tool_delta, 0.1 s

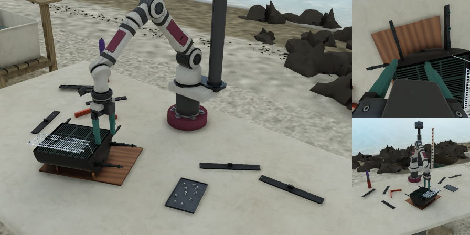R -235 727 1170, 0 100 0, -55 0 -84, 64. Camera 839, 1 49 87, 100 -1 0

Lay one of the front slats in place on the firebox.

R500500497500500500499
